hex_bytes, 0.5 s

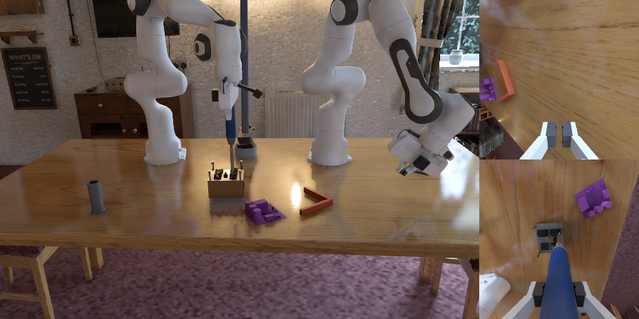R -43 293 1258, 0 100 1, -11 1 -99, 32. L 520 496 1222, -54 83 15, 84 53 10, 7. Camera 585, -1 34 94, 100 4 0

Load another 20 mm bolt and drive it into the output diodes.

7FF800800800800800FFFC5EB9A767505780C53E57
